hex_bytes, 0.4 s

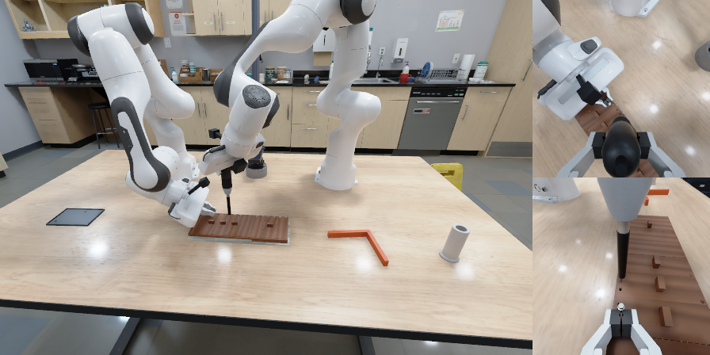R -194 497 708, 87 50 0, 0 0 -100, 2. L -130 334 704, -38 84 38, 70 0 71, 33. Camera 532, -1 46 89, 100 1 0

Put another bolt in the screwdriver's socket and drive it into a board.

800800800800800800FFF7FB7FC807800800800FB7
